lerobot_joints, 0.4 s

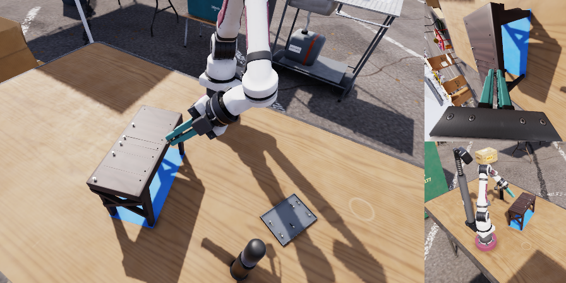R joints -35 24 105 -71 85 30, 380 65 226, 27 -65 -71, 2 74 -67, 6. Camera 645 293 619, -59 -28 -76, -49 87 7
{"j1.pos": -35.3, "j2.pos": 24.2, "j3.pos": 104.6, "j4.pos": -70.6, "j5.pos": 84.6, "j6.pos": 30.1, "grip.pos": 8}

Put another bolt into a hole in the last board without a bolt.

{"j1.pos": -33.2, "j2.pos": 17.2, "j3.pos": 115.9, "j4.pos": -82.3, "j5.pos": 88.6, "j6.pos": 2.8, "grip.pos": 4}
